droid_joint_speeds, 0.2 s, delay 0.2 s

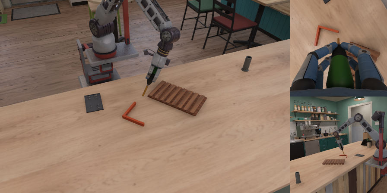R joints -21 33 92 -19 67 -116, 839 123 187, -7 -34 -94, -83 53 -14, 7, tips 20 -10 145, 18 13 146, -18 12 145, -18 -11 145. Torso joints 355. Base. Camera 1757 -284 928, -70 28 -66, 38 93 0

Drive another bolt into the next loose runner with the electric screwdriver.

[-0.02, 0.03, -0.11, 0.51, -0.23, 0.10, 1.00, 0.000, 0.000, 0.000, 0.000, 0.000, 0.000, 0.000, 0.000, 0.000, 0.000, 0.000, 0.000, 0.000, 0.000, 0.000, 0.00]
